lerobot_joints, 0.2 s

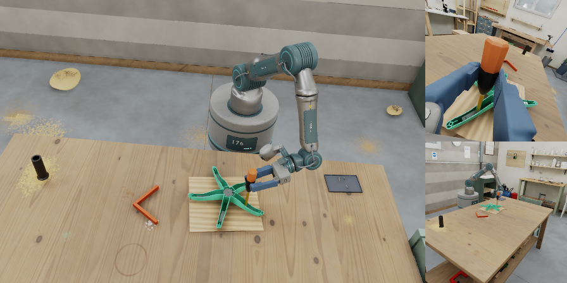R joints -28 42 112 -77 81 -26, 558 8 172, 33 -91 -24, -94 -34 0, 31. Torso joints 110. Base. Camera 1503 -129 1283, -71 -1 -70, -6 100 6
{"j1.pos": -27.8, "j2.pos": 42.0, "j3.pos": 112.0, "j4.pos": -76.8, "j5.pos": 81.0, "j6.pos": -25.8, "grip.pos": 34, "t1.pos": 110.0, "forward.pos": 0.0, "left.pos": 0.0, "turn_left.pos": 0.0}

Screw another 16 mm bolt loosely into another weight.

{"j1.pos": -27.7, "j2.pos": 42.2, "j3.pos": 112.0, "j4.pos": -76.8, "j5.pos": 80.9, "j6.pos": -25.5, "grip.pos": 24, "t1.pos": 109.9, "forward.pos": 0.0, "left.pos": 0.2, "turn_left.pos": 0.0}
